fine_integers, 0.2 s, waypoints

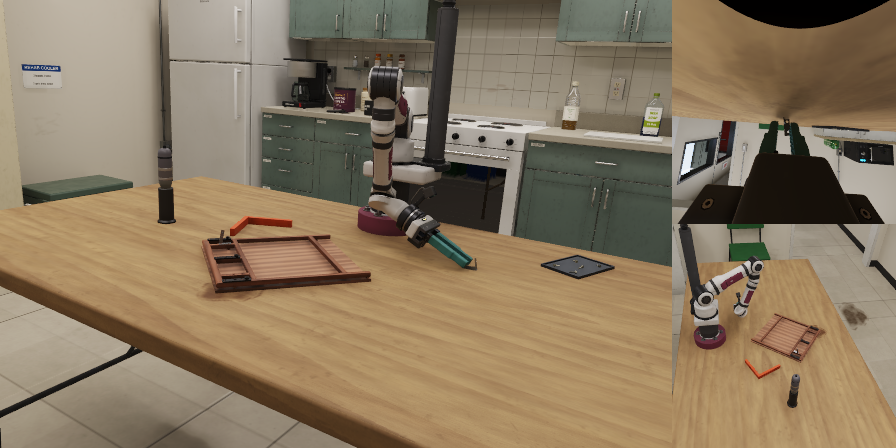R 185 286 19, 2 90 -44, -100 3 0, 16. Camera 1334 661 406, -82 -51 -26, -54 84 5
18464,28648,1850,-15079,15542,9486,1629

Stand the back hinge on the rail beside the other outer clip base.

18445,28648,1750,-14920,15649,9387,1629
